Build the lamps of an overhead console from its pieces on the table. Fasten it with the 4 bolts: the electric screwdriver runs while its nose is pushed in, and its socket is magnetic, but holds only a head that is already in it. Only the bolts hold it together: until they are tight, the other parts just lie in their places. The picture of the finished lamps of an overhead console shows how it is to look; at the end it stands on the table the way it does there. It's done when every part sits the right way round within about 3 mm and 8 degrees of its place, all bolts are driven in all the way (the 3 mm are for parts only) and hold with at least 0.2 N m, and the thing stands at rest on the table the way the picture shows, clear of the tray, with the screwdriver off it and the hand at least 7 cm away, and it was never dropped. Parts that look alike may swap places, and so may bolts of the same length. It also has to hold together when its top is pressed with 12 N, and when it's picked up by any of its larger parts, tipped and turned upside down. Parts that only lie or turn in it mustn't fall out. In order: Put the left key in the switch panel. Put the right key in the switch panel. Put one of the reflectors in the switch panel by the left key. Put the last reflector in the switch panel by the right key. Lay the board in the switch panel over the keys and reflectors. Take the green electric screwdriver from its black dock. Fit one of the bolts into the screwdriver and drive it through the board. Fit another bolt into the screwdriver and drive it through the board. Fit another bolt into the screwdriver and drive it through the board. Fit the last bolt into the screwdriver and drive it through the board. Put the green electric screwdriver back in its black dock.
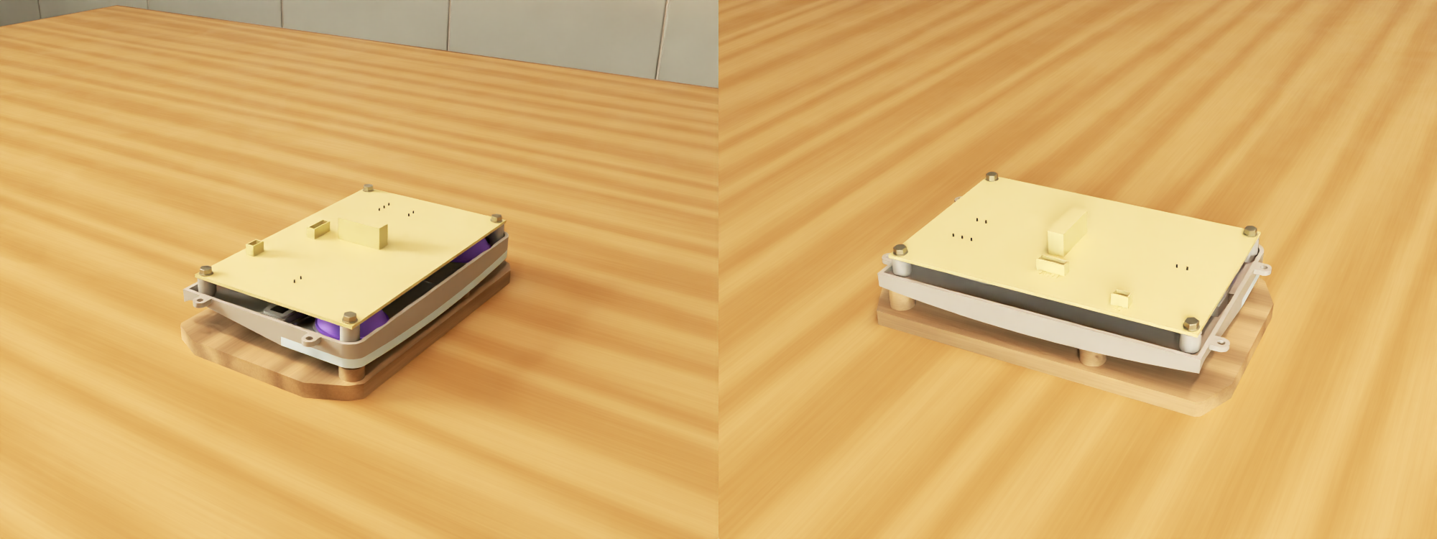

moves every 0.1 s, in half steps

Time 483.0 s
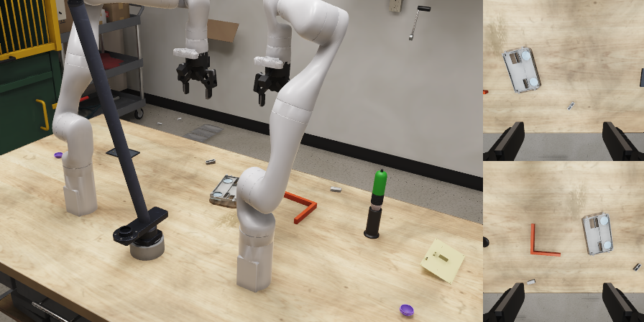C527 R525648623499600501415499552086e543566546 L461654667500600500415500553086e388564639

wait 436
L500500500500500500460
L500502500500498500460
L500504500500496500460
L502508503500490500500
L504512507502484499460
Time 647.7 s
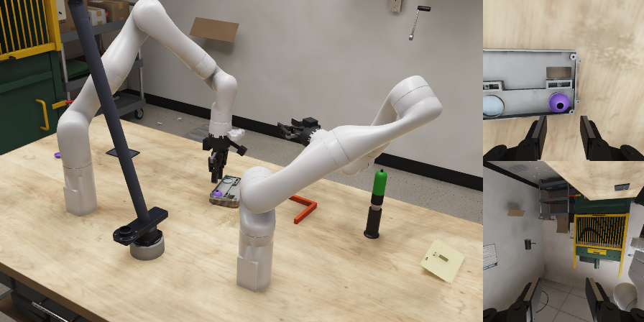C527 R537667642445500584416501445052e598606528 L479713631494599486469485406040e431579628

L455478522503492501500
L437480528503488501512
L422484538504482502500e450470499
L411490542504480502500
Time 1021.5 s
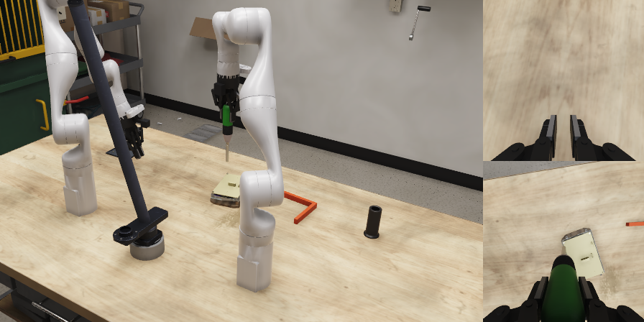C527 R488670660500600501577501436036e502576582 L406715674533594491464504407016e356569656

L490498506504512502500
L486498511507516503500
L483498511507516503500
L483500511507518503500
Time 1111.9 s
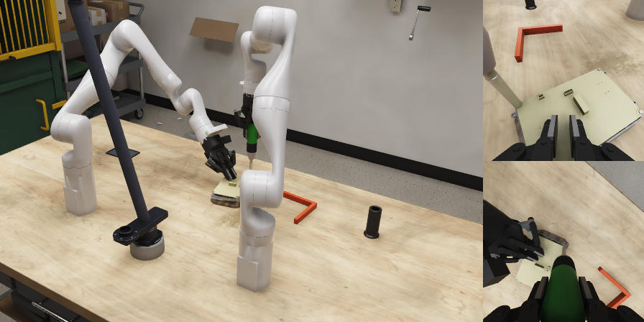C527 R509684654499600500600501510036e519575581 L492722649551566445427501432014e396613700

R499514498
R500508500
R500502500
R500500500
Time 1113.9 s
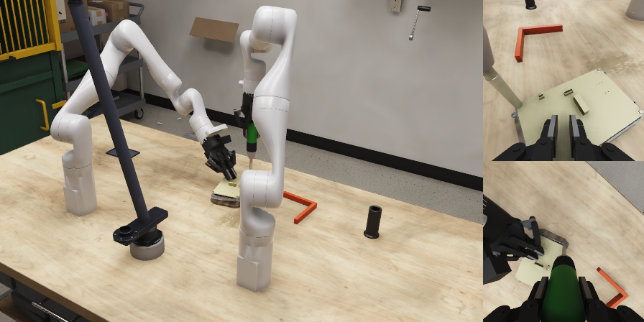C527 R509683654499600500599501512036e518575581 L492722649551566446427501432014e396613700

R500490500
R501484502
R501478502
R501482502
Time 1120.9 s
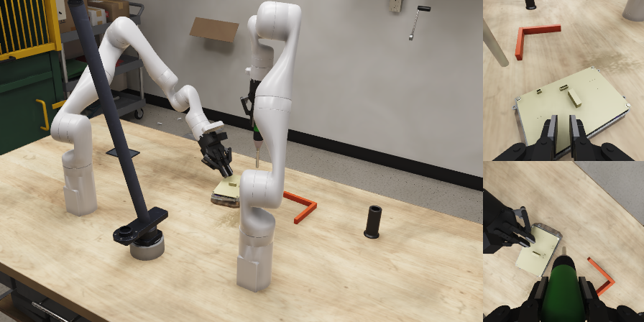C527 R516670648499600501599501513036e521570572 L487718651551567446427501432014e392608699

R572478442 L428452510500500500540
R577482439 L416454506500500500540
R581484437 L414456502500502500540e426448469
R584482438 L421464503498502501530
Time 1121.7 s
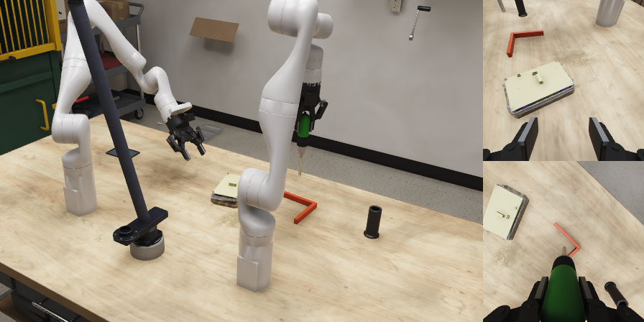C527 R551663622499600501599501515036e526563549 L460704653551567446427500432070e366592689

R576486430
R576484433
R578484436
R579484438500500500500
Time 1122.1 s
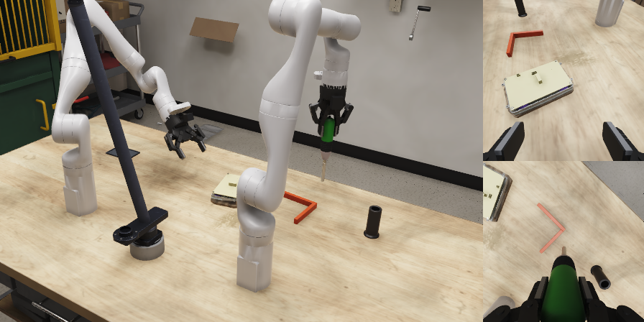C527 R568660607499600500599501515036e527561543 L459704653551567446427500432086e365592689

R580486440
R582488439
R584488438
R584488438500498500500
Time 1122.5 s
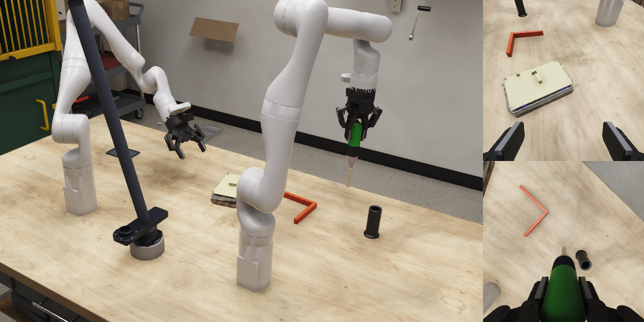C527 R584658596499600501599501515036e531562540 L459704653551567446427500432086e366592689

R577490446
R568498454
R551508465
R535512473
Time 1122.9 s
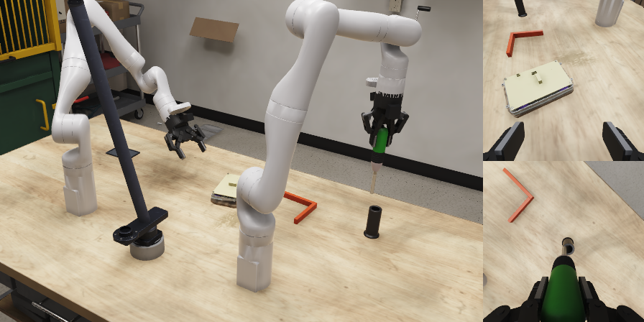C527 R601657583499600501599501516036e537563540 L459704653551567446427500432086e366592689

R519516485
R510518494
R503512498
R500504500
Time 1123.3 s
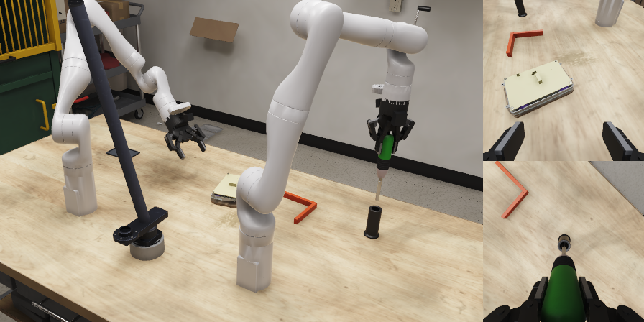C527 R604661581499600501599501516036e539564540 L459704653551567446427500432086e366592689

hold
hold
hold
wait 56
R500500500
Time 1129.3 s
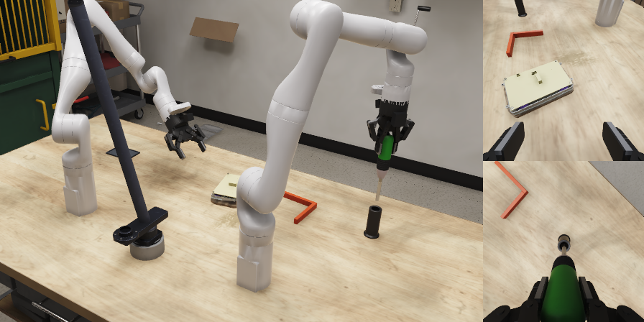C527 R603661581499600501599501516036e539564540 L459704653551567446427500432086e366592689

R500504500
R499514498
R497528499
R498542501
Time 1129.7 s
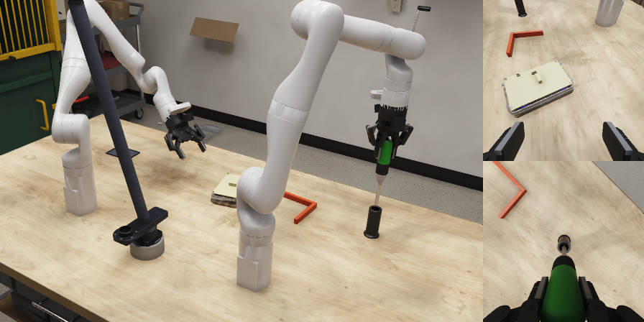C527 R603666581499600501599501516036e539564541 L459704653551567446427500432086e366592689

R498552501
R499558498
R501558497
R502556496
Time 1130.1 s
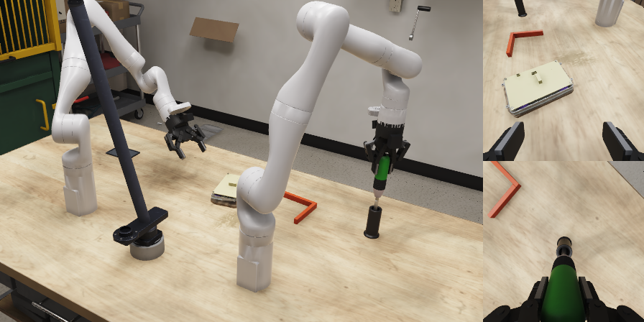C527 R603678581499600501599501516036e543565543 L459704653551567446427500432086e366592689

R502556499
R498548501
R498536501
R498524501
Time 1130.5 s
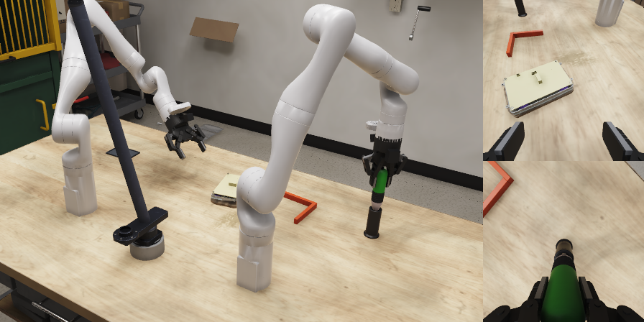C527 R603689581499600501599501516036e547567545 L459704653551567446427500432086e366592689

R498514501
R499506503
R499502503
hold
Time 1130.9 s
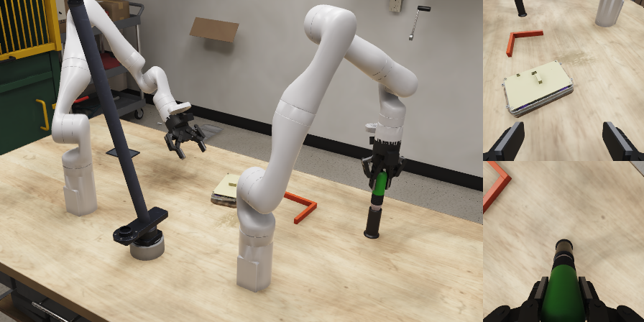C527 R603691581499600500599501515036e548568546 L459704653551567446427500432086e366592689

hold
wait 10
R498504501500500500540
R498504501500500500540
R498504501501500502540
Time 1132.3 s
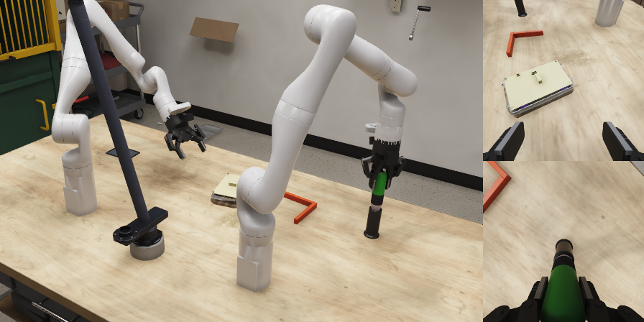C527 R603691582499600500599501515046e548568546 L459704653551567446427500432086e366592689

R498504501503500501540
R502502499502500499529
hold
hold
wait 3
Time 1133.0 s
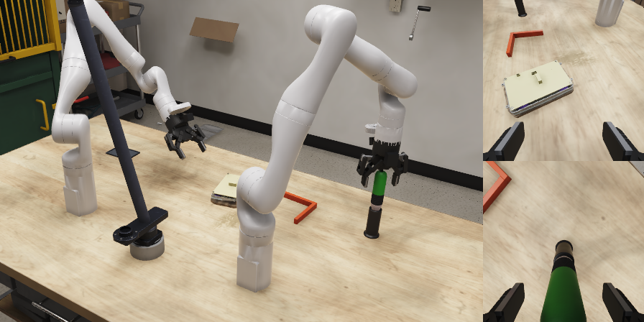C527 R603691582499600501599500516086e548568546 L459704653551567446427500432086e366592689

R500498500
R499494498
R500488500
R502478499
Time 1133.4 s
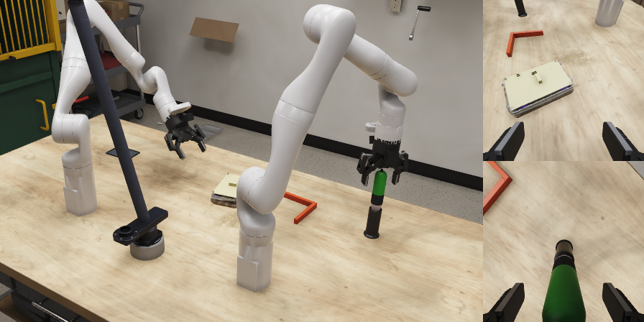C527 R603690581499600501599500516086e547567545 L459704653551567446427500432086e366592689

R502464499
R502448499
R502438499
R503436498
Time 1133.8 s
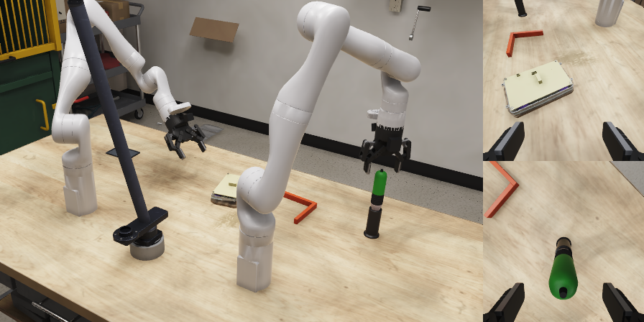C527 R603680581500600501599500516086e543565543 L459704653551567446427500432086e366592689

R505438497
R501450497
R499464498
R500480500
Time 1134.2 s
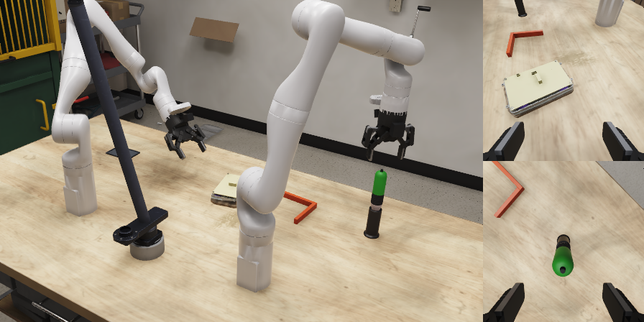C527 R604669581500600501599500516086e540564541 L459704653551567446427500432086e366592689

R501490502
hold
hold
hold
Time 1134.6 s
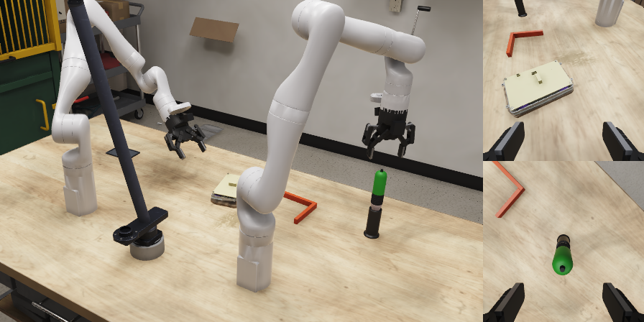C527 R604667581500600501599500516086e540564541 L459704653551567446427500432086e366592689

hold
hold
hold
hold
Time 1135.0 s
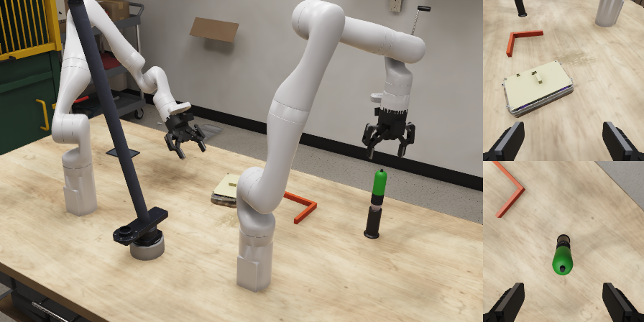C527 R604667581499600501599500516086e540564541 L459704653551567446427500432086e366592689

hold
hold
hold
hold
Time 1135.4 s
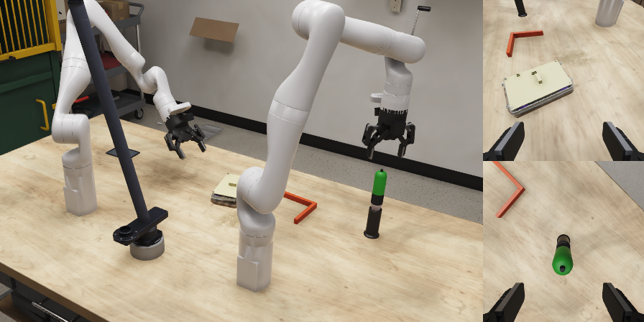C527 R604667581499600501599500516086e540564541 L459704653551567446427500432086e366592689

done
